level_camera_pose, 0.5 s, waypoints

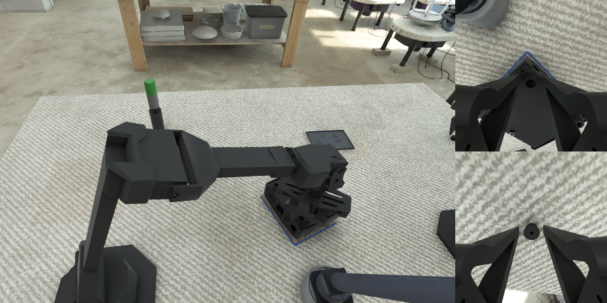R 880 602 687, 0 100 0, -39 0 92, 32. L 202 541 299, -1 100 -2, -93 0 37, 29. Camera 625, 3 73 68, 100 -5 0
R720651422500600500461500592032 L550635325499600498407500537029

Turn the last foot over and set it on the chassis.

R720653422500600500461500592021 L547626325504600503411502545037
